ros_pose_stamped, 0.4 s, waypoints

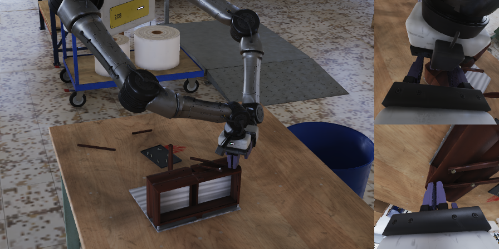R 553 -50 179, 2 1 -100, -97 -24 -2, 5. L 547 -19 207, 23 -91 -35, -97 -24 0, 54. Base. Camera 1321 -1507 1174, -49 74 -46, 83 56 2
right_pose: {position: {x: 0.5531, y: -0.0502, z: 0.1792}, orientation: {x: -0.789, y: 0.615, z: -0.003, w: 0.009}}
right_gripper: {position: 0.0048}
left_pose: {position: {x: 0.5467, y: -0.0188, z: 0.2069}, orientation: {x: 0.649, y: -0.505, z: 0.448, w: 0.350}}
left_gripper: {position: 0.0541}
base: {forward: 0.0000, left: 0.0000, turn_left: 0.000}

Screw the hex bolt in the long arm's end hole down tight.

right_pose: {position: {x: 0.5479, y: -0.0508, z: 0.1692}, orientation: {x: -0.789, y: 0.615, z: 0.000, w: 0.003}}
right_gripper: {position: 0.0188}
left_pose: {position: {x: 0.5331, y: 0.0227, z: 0.2240}, orientation: {x: 0.649, y: -0.505, z: 0.447, w: 0.351}}
